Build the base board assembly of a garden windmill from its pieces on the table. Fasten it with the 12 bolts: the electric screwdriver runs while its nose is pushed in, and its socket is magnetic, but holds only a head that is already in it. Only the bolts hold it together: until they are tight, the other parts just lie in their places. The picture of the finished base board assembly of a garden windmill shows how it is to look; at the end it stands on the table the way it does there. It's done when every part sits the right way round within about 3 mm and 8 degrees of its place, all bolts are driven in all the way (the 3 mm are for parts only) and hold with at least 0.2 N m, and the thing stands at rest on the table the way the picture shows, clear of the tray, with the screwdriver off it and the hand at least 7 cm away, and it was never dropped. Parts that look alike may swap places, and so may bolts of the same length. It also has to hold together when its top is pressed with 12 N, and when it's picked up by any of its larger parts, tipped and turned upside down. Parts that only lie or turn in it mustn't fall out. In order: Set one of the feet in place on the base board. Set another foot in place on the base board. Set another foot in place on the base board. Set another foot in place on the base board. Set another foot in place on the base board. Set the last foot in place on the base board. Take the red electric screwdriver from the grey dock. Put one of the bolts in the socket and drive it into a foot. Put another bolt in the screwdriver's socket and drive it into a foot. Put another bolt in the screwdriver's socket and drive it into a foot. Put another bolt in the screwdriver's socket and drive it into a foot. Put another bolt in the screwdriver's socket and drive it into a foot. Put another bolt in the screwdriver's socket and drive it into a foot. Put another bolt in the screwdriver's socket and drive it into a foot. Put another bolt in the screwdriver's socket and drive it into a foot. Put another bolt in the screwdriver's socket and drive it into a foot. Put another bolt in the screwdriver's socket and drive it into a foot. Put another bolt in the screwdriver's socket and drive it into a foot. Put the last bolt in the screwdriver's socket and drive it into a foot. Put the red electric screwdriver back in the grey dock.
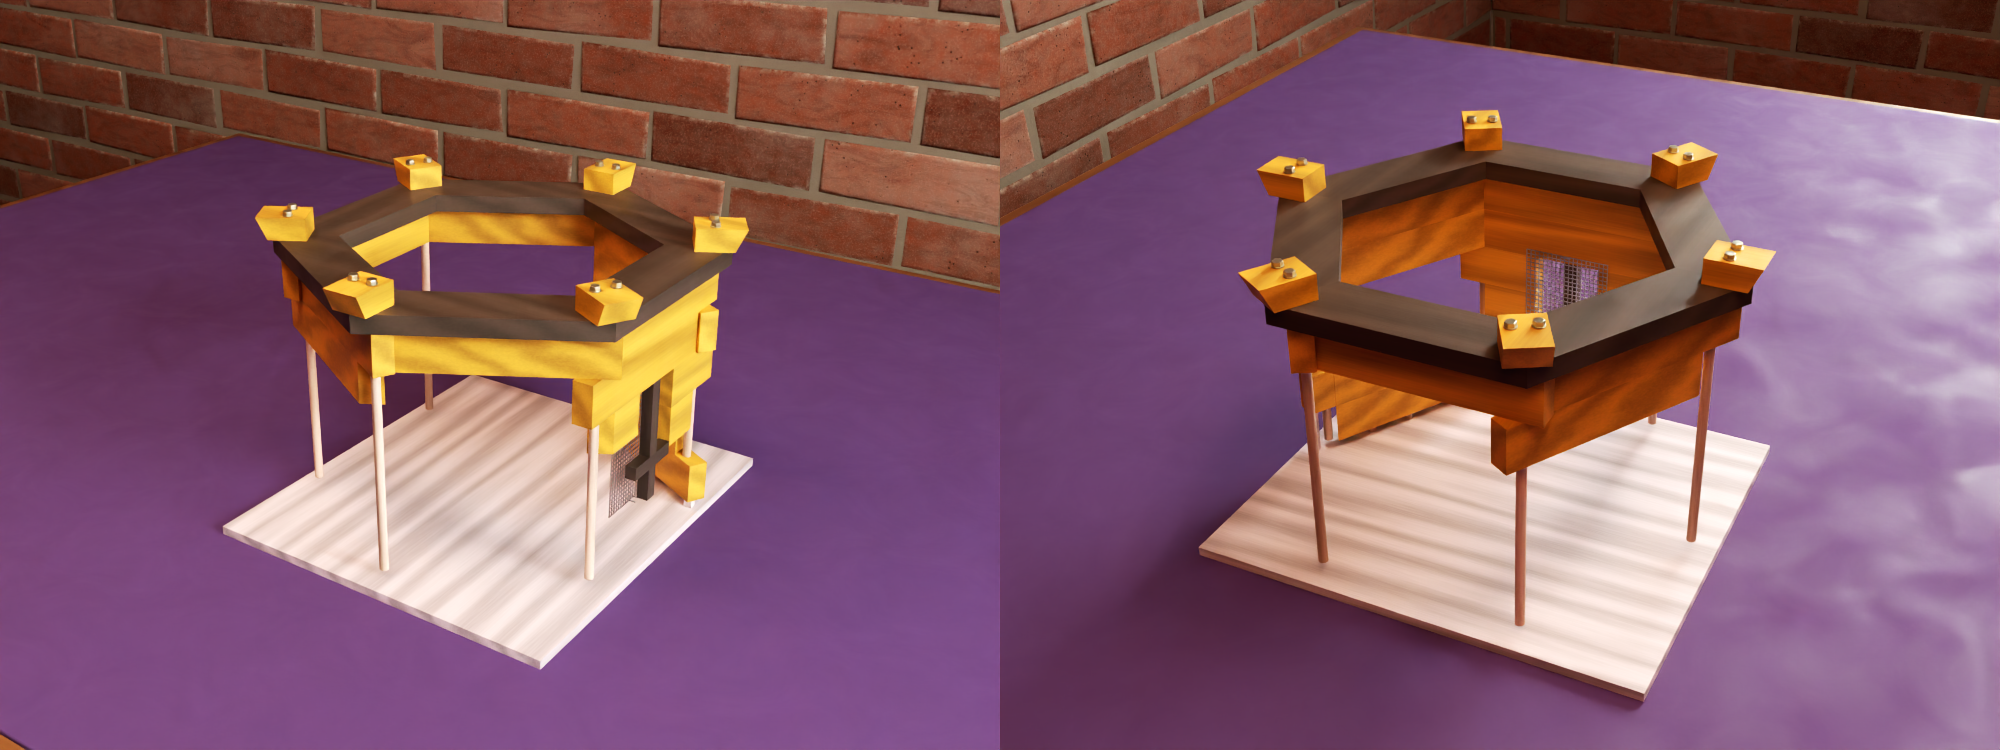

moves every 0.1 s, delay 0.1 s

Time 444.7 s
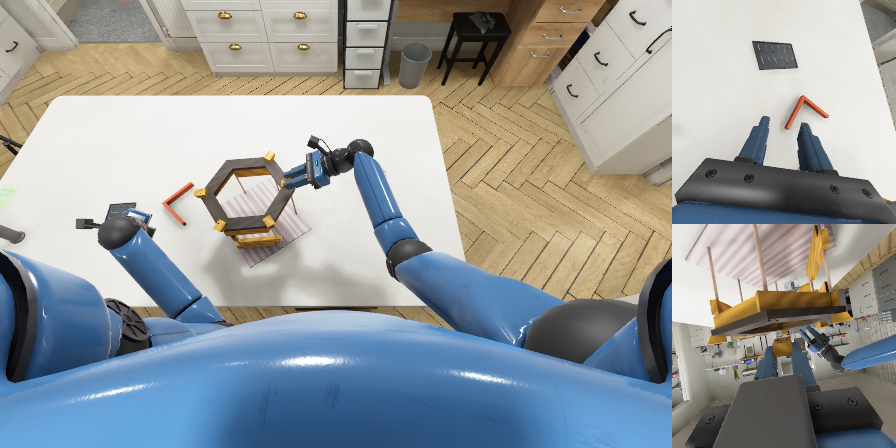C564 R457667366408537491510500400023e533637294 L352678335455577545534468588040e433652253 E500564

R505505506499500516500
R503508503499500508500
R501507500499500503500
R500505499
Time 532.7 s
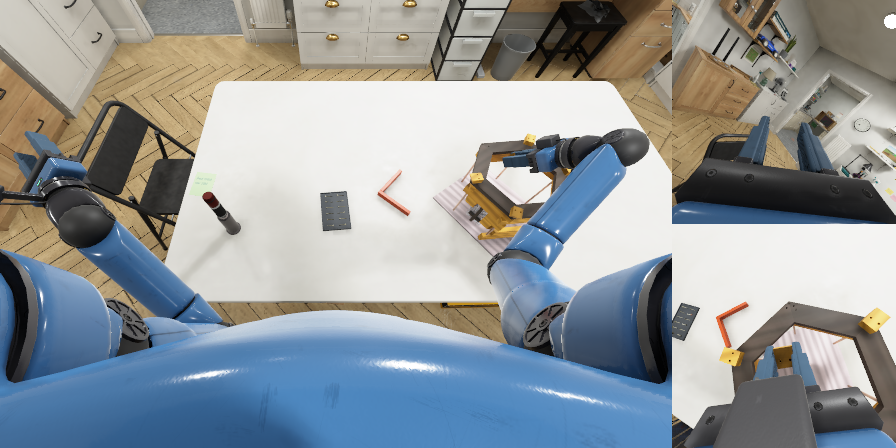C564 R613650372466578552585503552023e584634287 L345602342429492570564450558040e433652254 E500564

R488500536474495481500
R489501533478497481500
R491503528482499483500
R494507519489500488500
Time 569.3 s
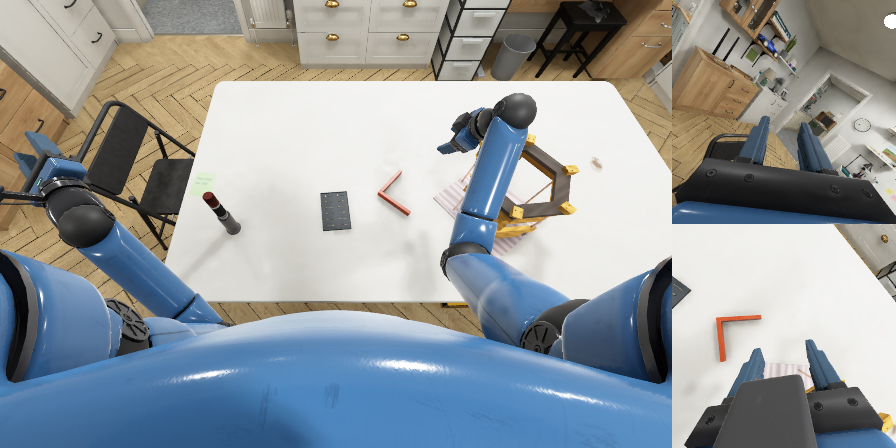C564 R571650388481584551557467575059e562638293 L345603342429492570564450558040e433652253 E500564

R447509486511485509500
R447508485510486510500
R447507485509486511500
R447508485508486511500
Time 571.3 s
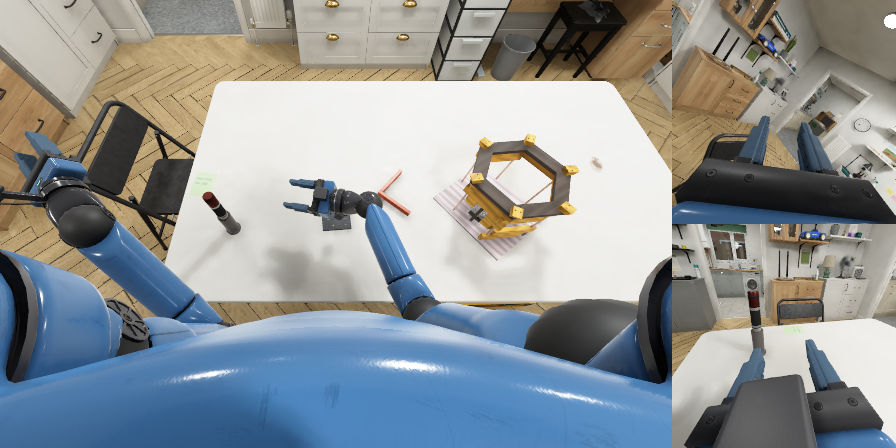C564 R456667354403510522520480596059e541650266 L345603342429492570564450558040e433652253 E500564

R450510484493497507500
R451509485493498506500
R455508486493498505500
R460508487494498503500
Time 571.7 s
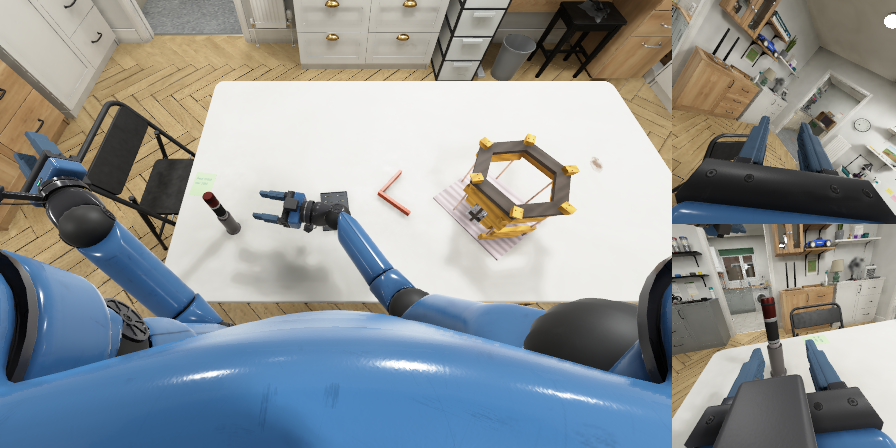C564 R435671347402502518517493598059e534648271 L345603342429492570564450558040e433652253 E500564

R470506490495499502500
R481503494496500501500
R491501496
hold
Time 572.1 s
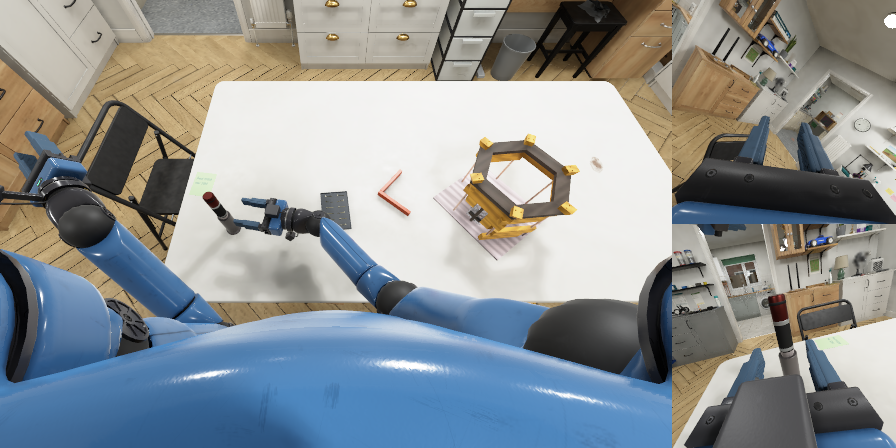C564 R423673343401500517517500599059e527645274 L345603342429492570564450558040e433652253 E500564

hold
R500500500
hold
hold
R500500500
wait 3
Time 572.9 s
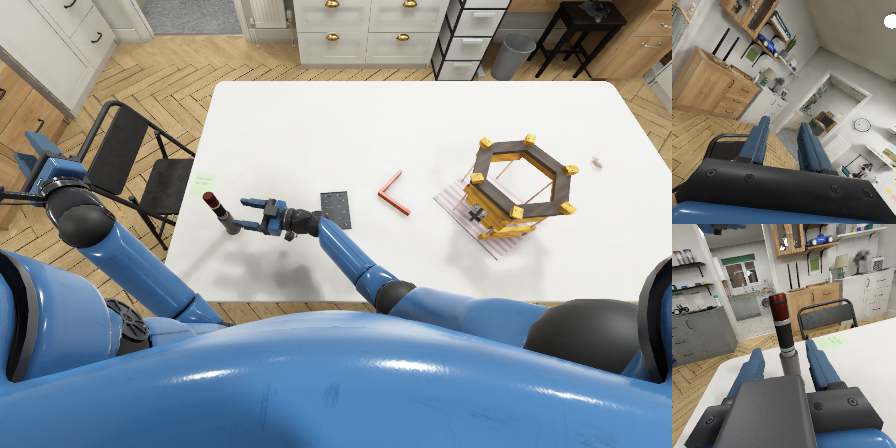C564 R423673343401500516516500599059e527645274 L345603342429492570564450558040e433652253 E500564

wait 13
R497500500
R493500501
R486500503
R481500505500500501500
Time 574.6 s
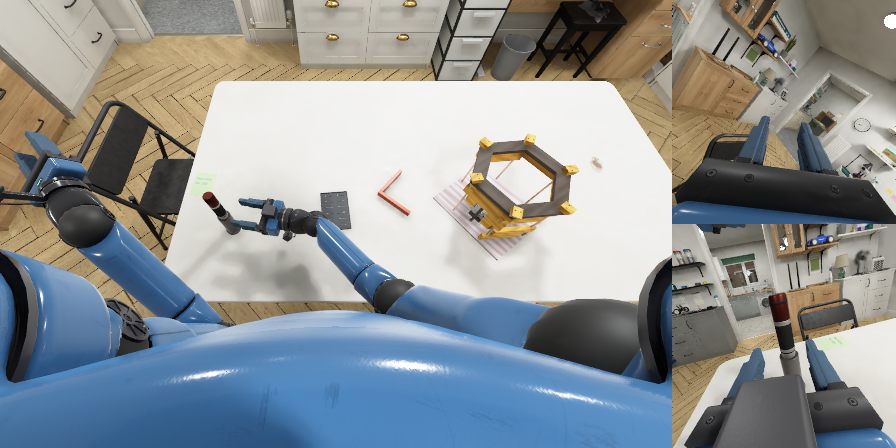C564 R421673343401500516516500599059e526645275 L345602342429492570564450558040e433652254 E500564

R479500505
R480500504
R483500503
R486499502
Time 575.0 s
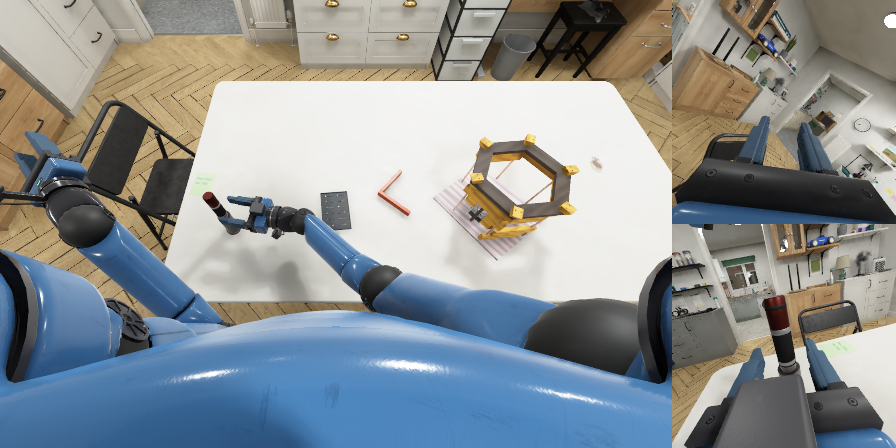C564 R412673345401499516516500599059e518640281 L345603342429492570564450558040e433652253 E500564

R489499502
R491500502
R493500501
R495499501
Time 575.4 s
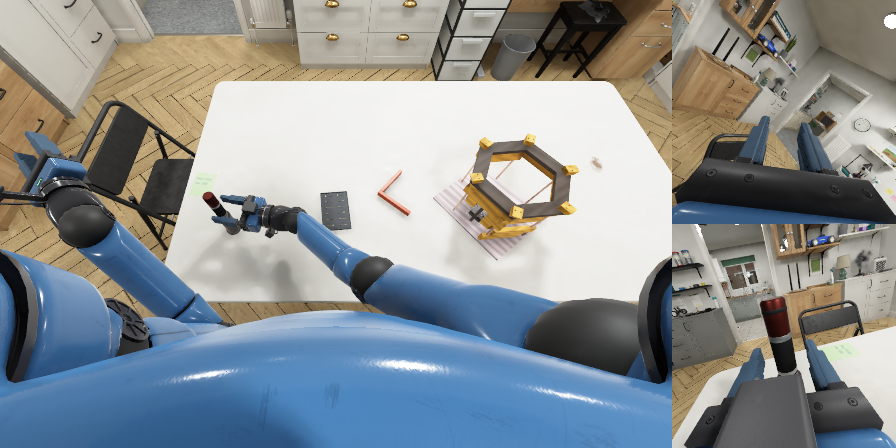C564 R407673346401499516516500599059e513636285 L345603342429492570564450558040e433652253 E500564

hold
hold
R500500499500500500460
R500500499500500500460
R500500500500500500460
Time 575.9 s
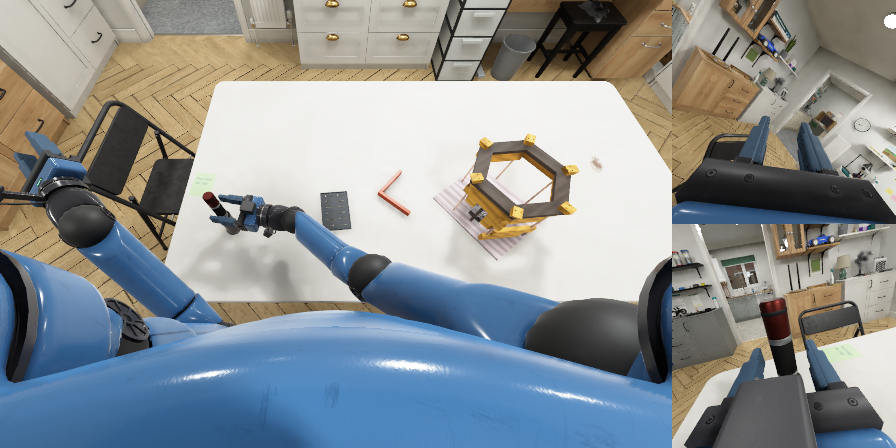C564 R406673346401499516516500599059e512635285 L345603342429492570564450558040e433652253 E500564

R500500500500500500460
R500499500500500500460
hold
hold
hold
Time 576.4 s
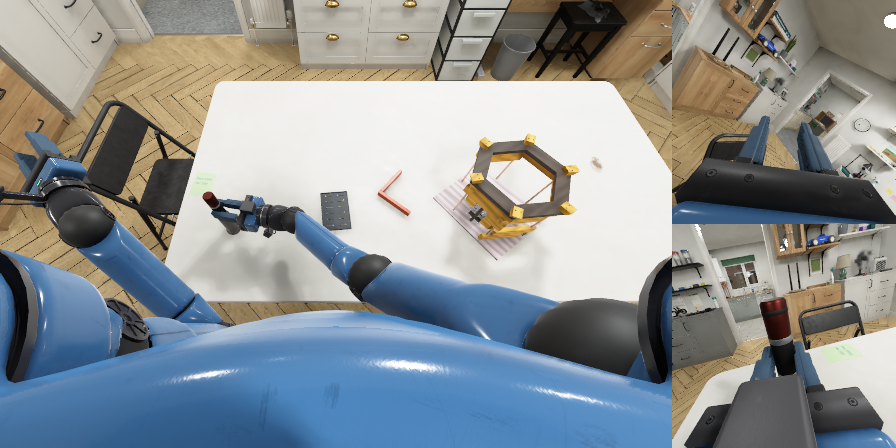C564 R406673346401500516516500599030e512636285 L345603342429492570564450558040e433652254 E500564

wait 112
L500500500500500500469
R501498500 L503502501500501499500
R501494500 L507506501500502497500
R501487499 L515513502500504493500
R500481499 L524520503499507488500
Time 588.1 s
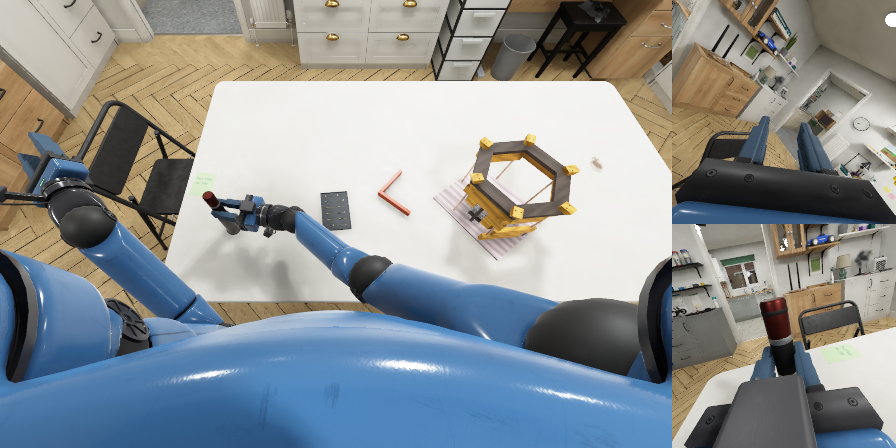C564 R406672346401500516516500599030e513636284 L346604342430494571564449558040e434652253 E500564

R500474499 L533527503498508484500
R500469499 L539532504498509482500
R500467500 L542536505497510481500
R500468500 L543537505496510481500
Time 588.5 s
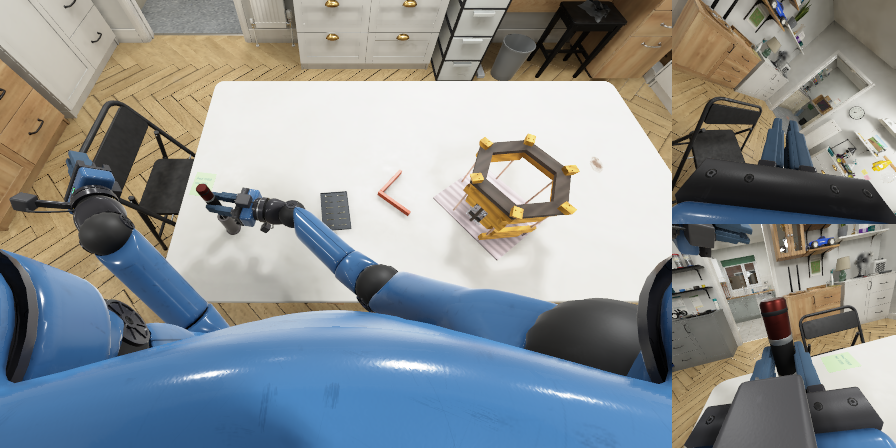C564 R406664346401500516516500599030e516640280 L357614343437507578558438553009e440652247 E500564

R501469501 L542537505496508481500
R503470500500500501500 L542537506495507481500
R510472501 L542537506493507481500
R520476502500502502500 L542536506492507482500
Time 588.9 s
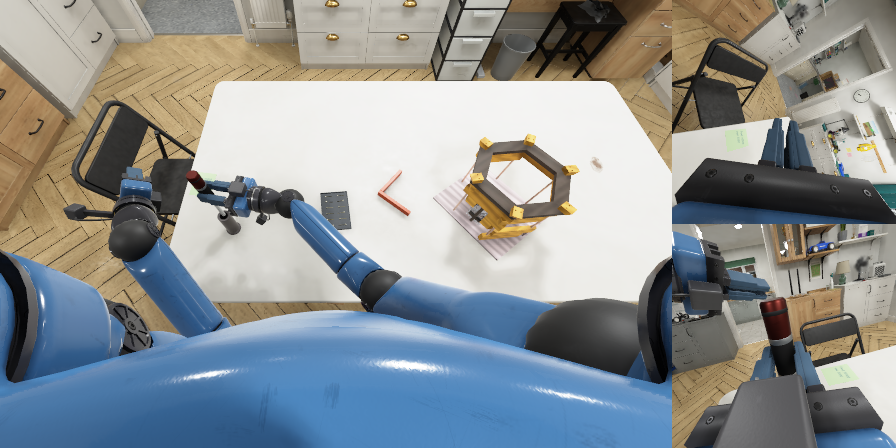C564 R407649346401500517517500599030e519641278 L378632346455530584543425550009e446651239 E500564

R532481503500503503500 L542536505492506483500
R541484504499504503500 L541535505491505483500
R547486505499504503500 L543533505490505484500
R549488505500504503500 L545531505489504485500
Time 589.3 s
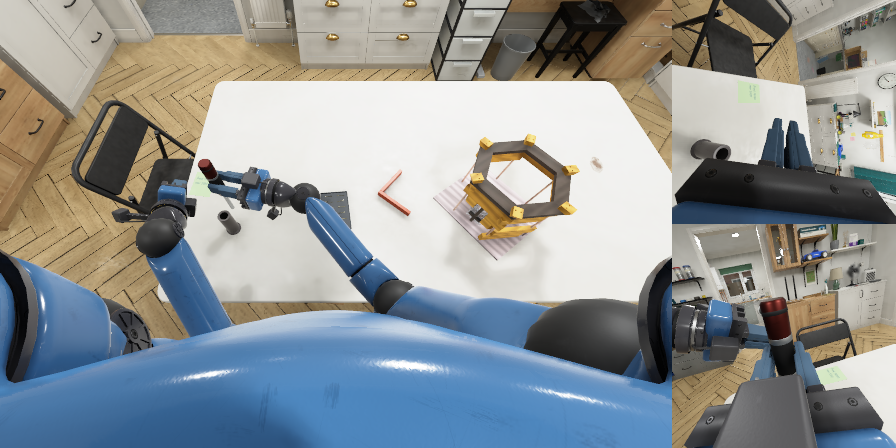C564 R420640348402498521521502598030e527646273 L396648348473550582527422557009e446651235 E500564

R549489505500504503500 L546528505489503486500
R550489506500504503500 L548524505488502487500
R550489506500504503500 L549521504487502487500
R550490507500505502500 L550519503487502488500
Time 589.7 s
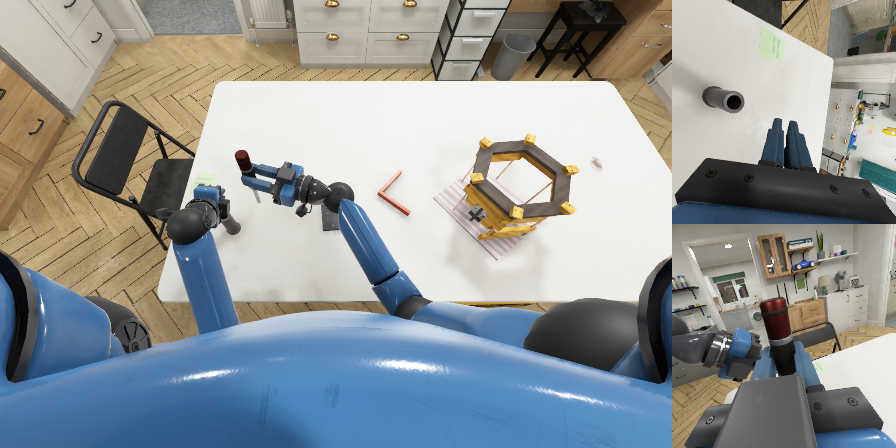C564 R439636350404495526526503597030e537649266 L414659350487565575515427567009e443651236 E500564

R550490507500505502500 L549519502487501490500
R550489505501504502500 L548519501486500491500
R550489505501504502500 L548519501485500492500
R549489507501504502500 L550518502485500493500
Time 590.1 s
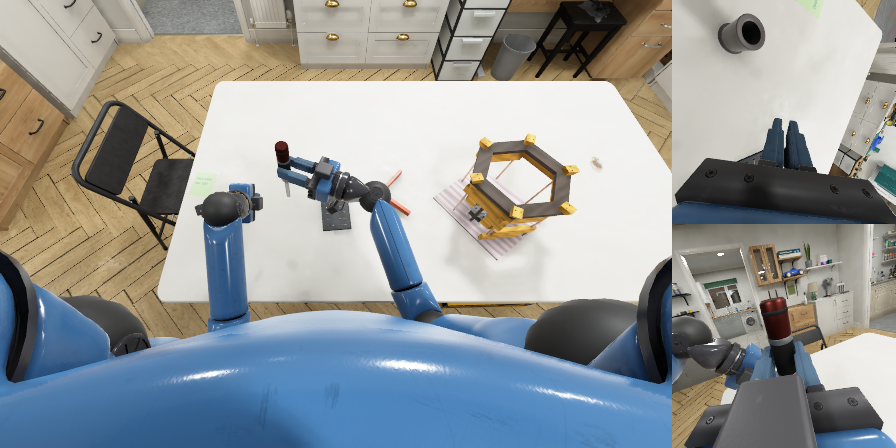C564 R461632352406492533533504594030e544651259 L435668352499580560505440580009e440652244 E500564

R549489507500504501500 L551517502485499494500
R549488507500505501500 L551517503485499496500
R549488506501505501500 L551517504485498497500
R549488506501504500500 L550517503486498498500
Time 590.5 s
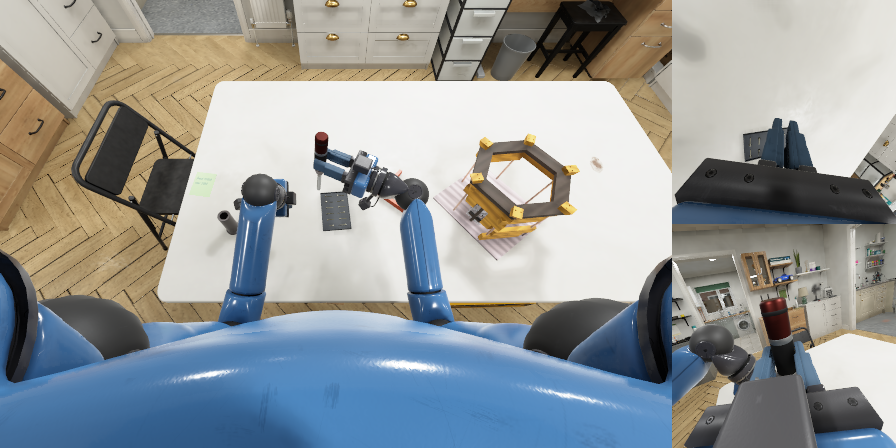C564 R485626355409491540540504592030e547652255 L460677353507592538498462593009e442651257 E500564

R550488506501504500500 L549517502486498500500
R550488506501505500500 L549518501486498501500
R550489507501505499500 L547518501486497502500
R551490508500504499500 L545517501487497503500
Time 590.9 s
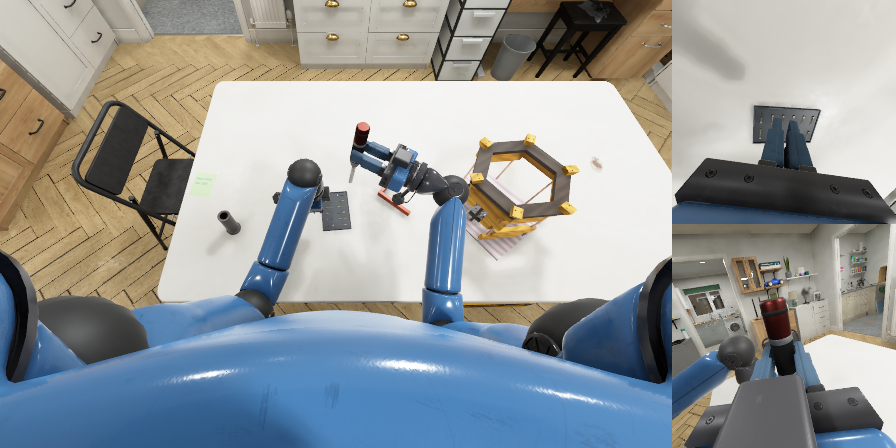C564 R507622358412491546546503589030e549652256 L482685354505598517494483598009e450648272 E500564

R551491508500504499500 L538516502490498503500
R551490508500505499500 L528516501493499502500
R550489507500505499500 L517513500495499501500
R549488507500505498500 L508508500
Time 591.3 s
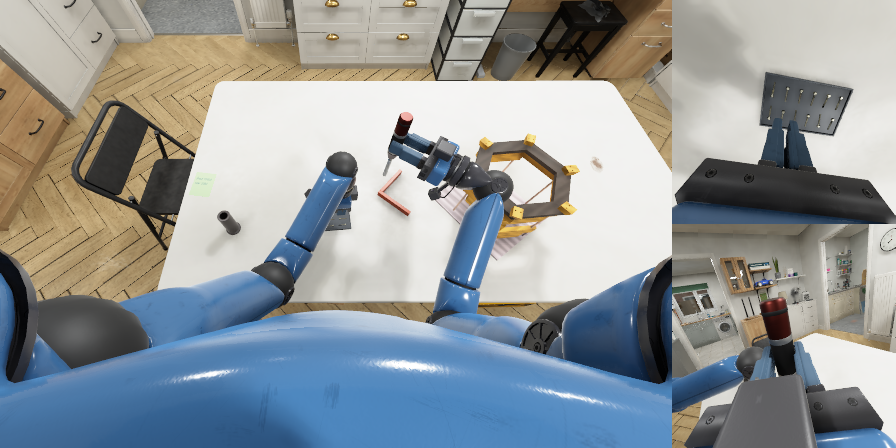C564 R527618360414493551551502586030e553651261 L497692354500600503491498600009e460642283 E500564

R549488507500505498500 L502505500
R550488506500505498500
R549490506500505498500
R547492506499504498500
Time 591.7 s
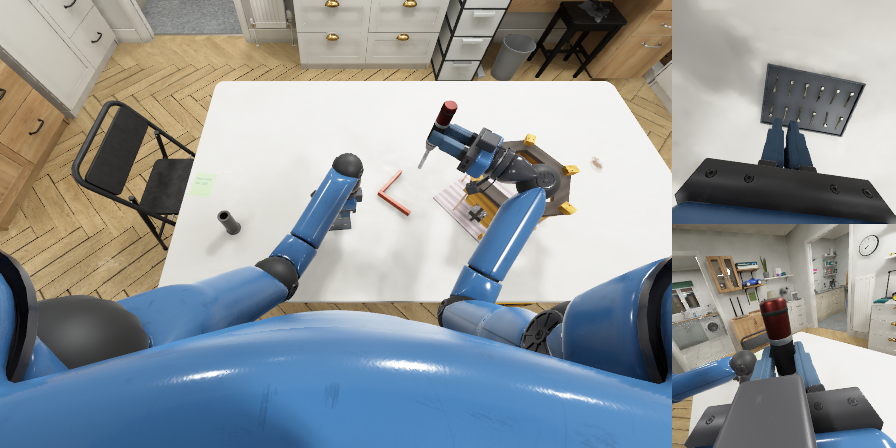C564 R552613364419497558558501581030e561649268 L501696354500600499491501600009e461641285 E500564

R540495505499504498500
R529498503500503499500
R517500502500502499500
R508501501
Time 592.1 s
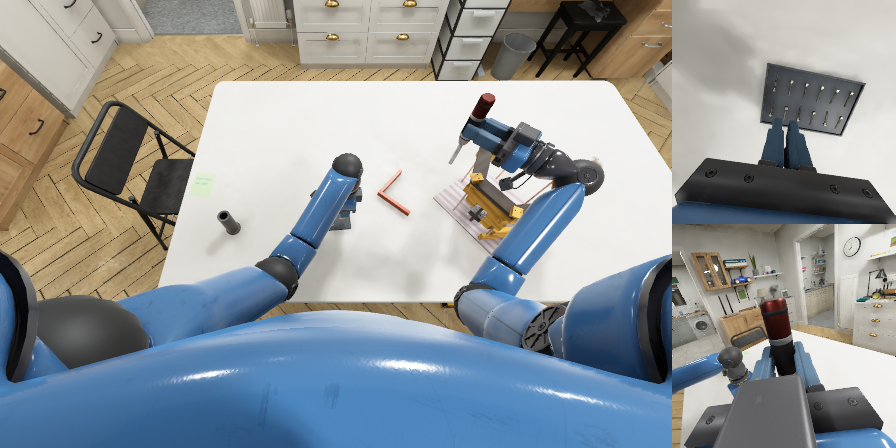C564 R568612365422500563563500578030e568646273 L501696354500600499491501600009e461641285 E500564

R502502500
hold
hold
hold
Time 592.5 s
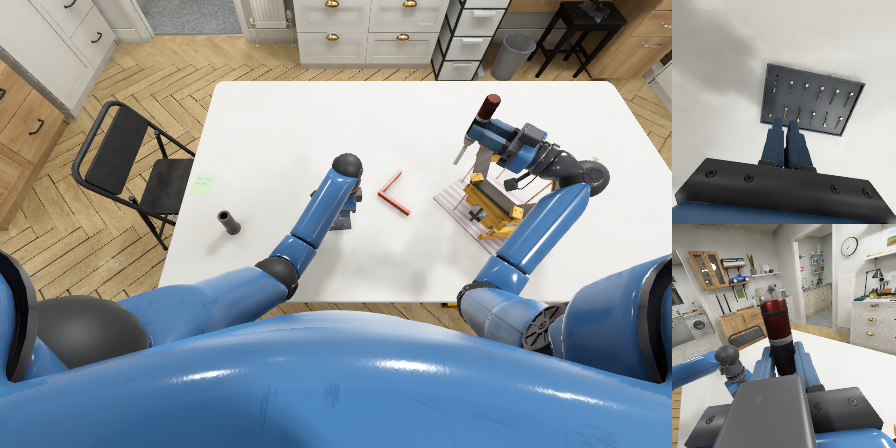C564 R571612366423500563563500577030e569645273 L501696354500600499491501600009e461641285 E500564

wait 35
L500502500
L501505500
L501510500
L500515500
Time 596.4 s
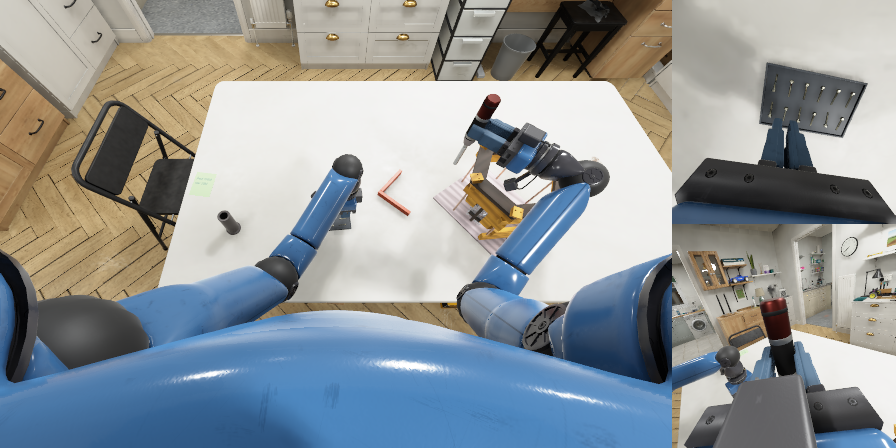C564 R571612366423500563563500577030e569645273 L501698355500600500491500600009e461641285 E500564

L499515500
L499511500
L499507500
L499504500
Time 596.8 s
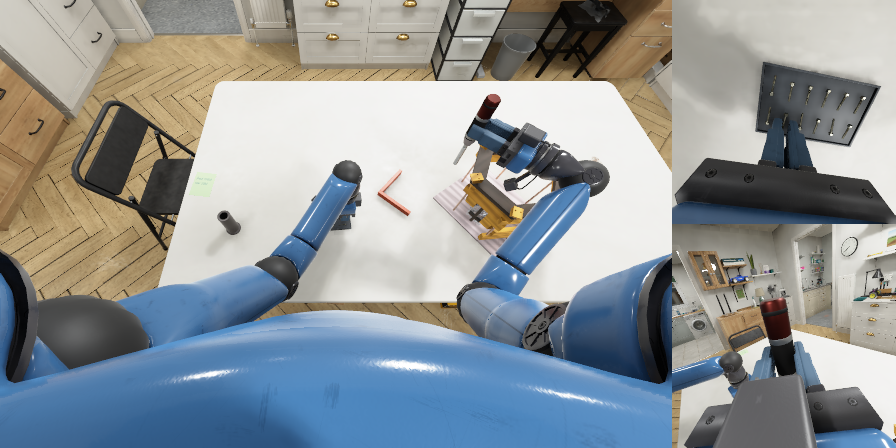C564 R571612366423500563563500577030e569645273 L501704355500600499491501600009e461641285 E500564

L500503499500500501500
L500503499
L500502499500500500500
L500502499
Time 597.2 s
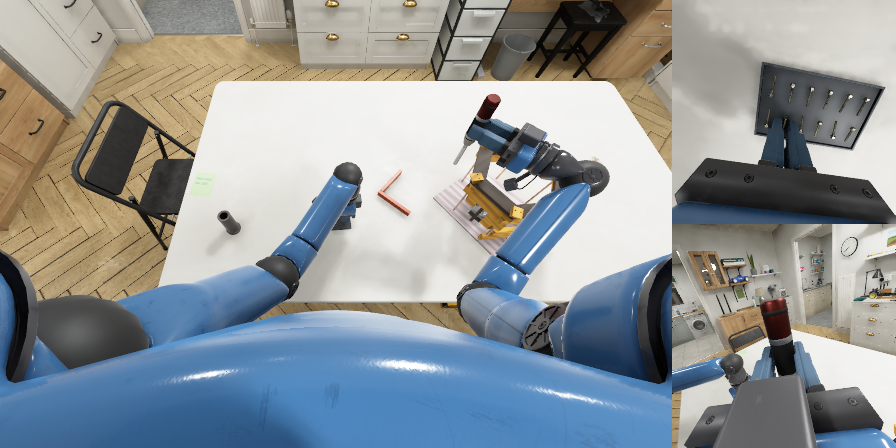C564 R571612366423500563563500577030e569645273 L501705355499600499491501600009e462640286 E500564

L500502500
L500502500
L500502500
L501501499
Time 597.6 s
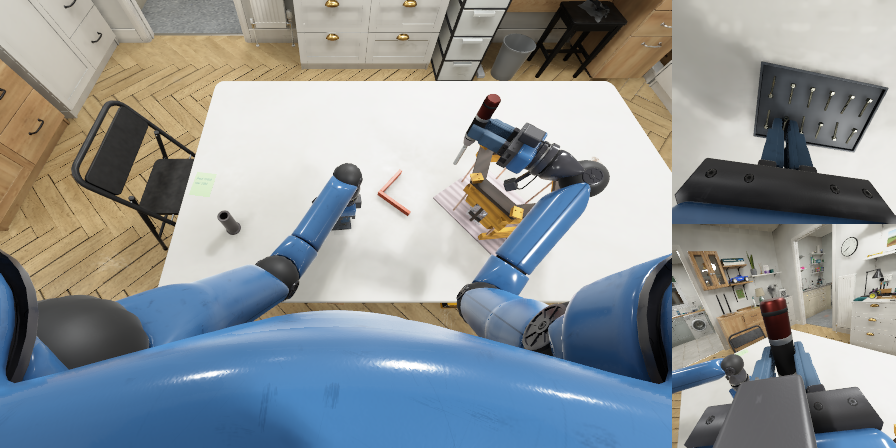C564 R571612366423500563563500577030e569645273 L501706355499600499491501600009e462640286 E500564

L501501499
hold
hold
hold
hold
hold
R500499500
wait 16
L500501500500500500503
L500500500500500500503
L500500500500500500503
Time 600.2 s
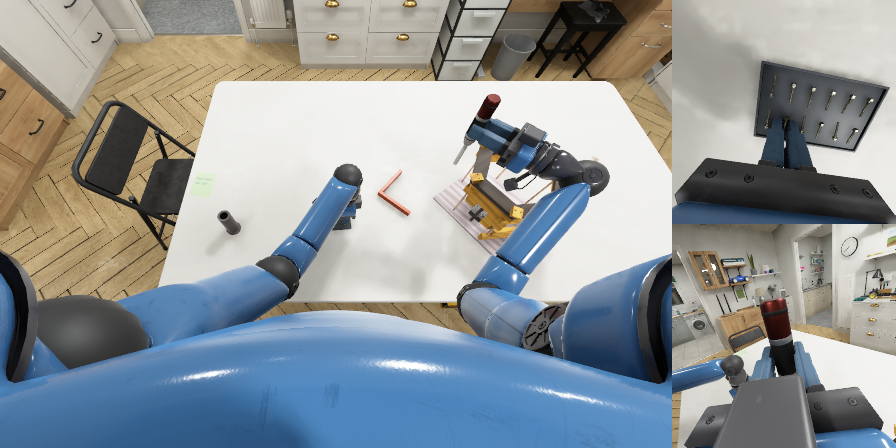C564 R571612366423500563563500577030e570645273 L501706355499600500491500600008e462640286 E500564

L500500500500500500496
hold
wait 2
L499500499
L498500499
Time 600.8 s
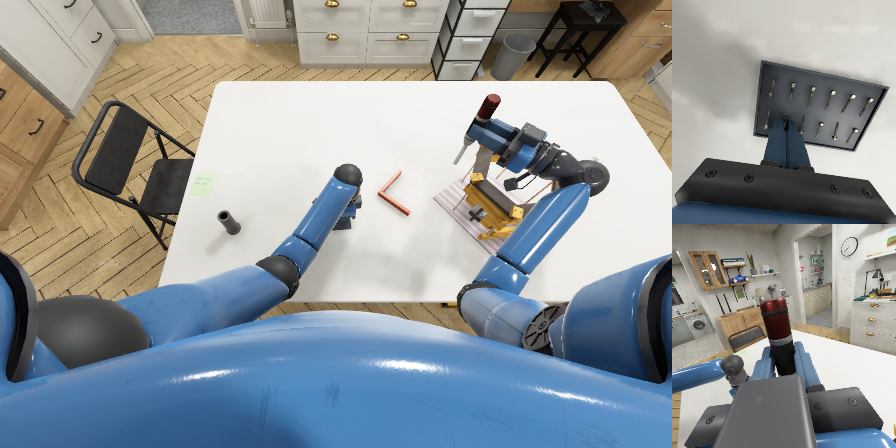C564 R571612366423500563563500577030e570645273 L501706355499600500491500600005e462640286 E500564

L497500500
hold
L498500500
L499500500500500500495
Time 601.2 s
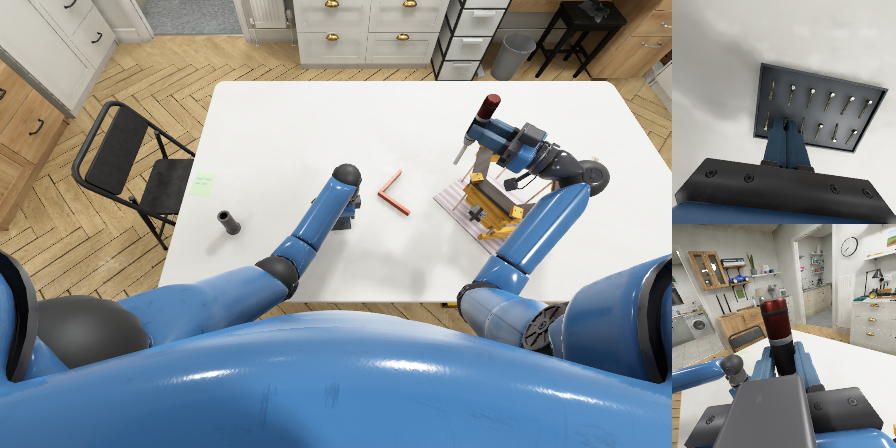C564 R571612366423500563563500577030e569645273 L501706355500600500491500600005e461641285 E500564

hold
hold
hold
hold
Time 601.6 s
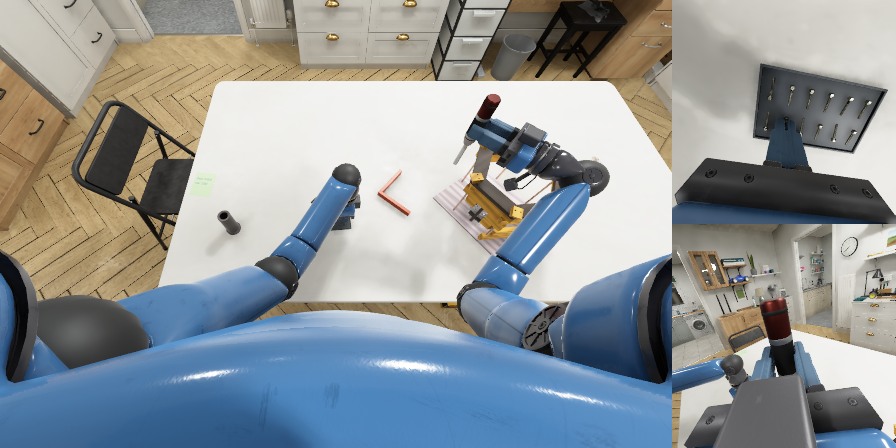C564 R571612366423500563563500577030e569645273 L500706355500600500491500600002e461641285 E500564

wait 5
L500499499
L499496500
L500491500
L502486500500498499500
L506484500500495496500
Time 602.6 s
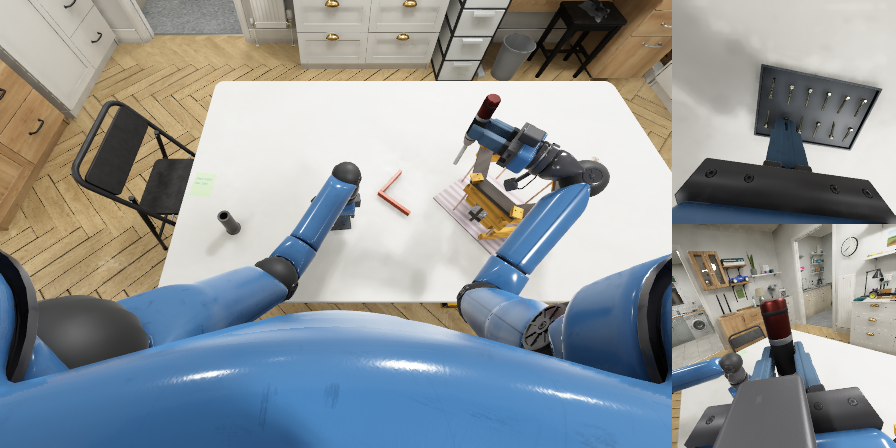C564 R571612366423500563563500577030e570645273 L500704355500600500490500600002e461641285 E500564

L510482501501490491500
L516483503500484487500
L523484504499479483500
L527485504498476480500
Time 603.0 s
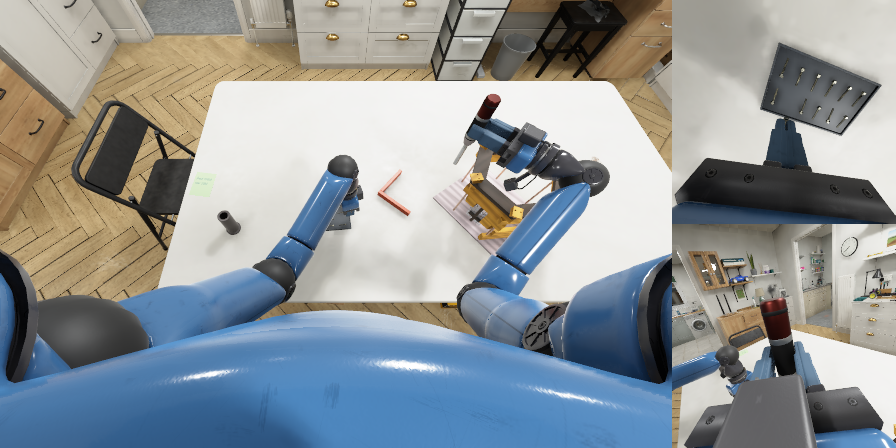C564 R571612366423500563563500577030e570645273 L506696356515599501472503596002e460642284 E500564

L527486502496475480500
L527486502493475480500
L527486504491475479500
L527487504488476480500
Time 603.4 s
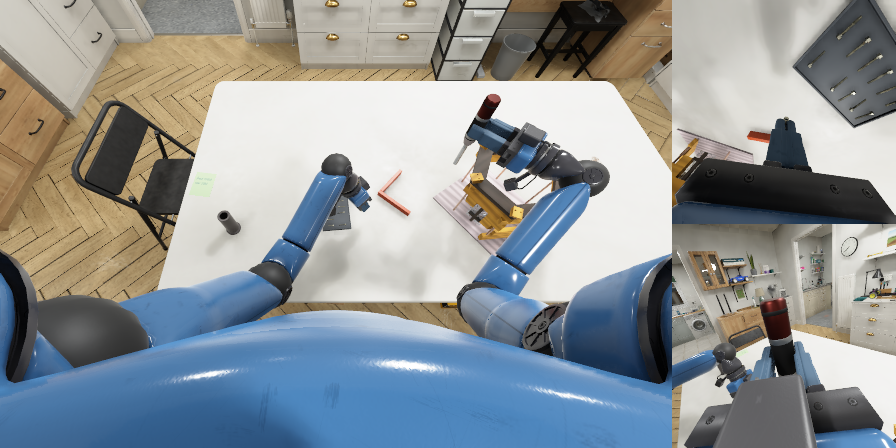C564 R571612366423500563563500577030e570645273 L518690357542590505441523578002e458643283 E500564

L527487502486477481500
L526486502484477481500
L525485501482478482500
L525485502481479482500
